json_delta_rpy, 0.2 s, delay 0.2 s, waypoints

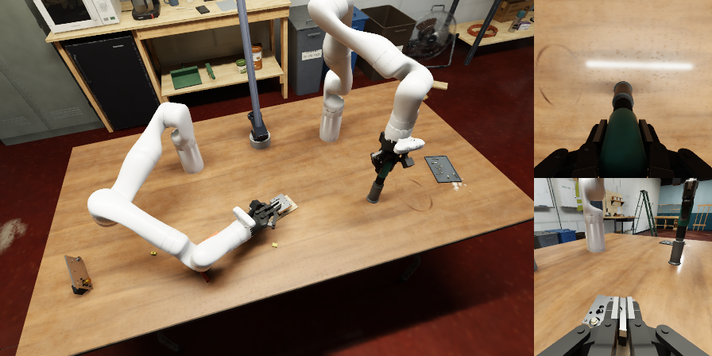R 442 -53 88, -48 86 -18, 87 49 0, 6. L 460 345 186, 2 0 -100, 1 -100 0, 36. Camera 1001 -186 923, -64 13 -76, 26 96 -5

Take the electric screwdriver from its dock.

{"right": {"position": {"x": 0.5, "y": 2.0, "z": -18.2}, "rotation": {"roll": -0.1, "pitch": -0.1, "yaw": -0.3}, "grip": 0.10}, "left": {"position": {"x": -0.2, "y": -0.7, "z": -1.3}, "rotation": {"roll": 0.0, "pitch": 0.0, "yaw": -0.1}, "grip": 0.00}}
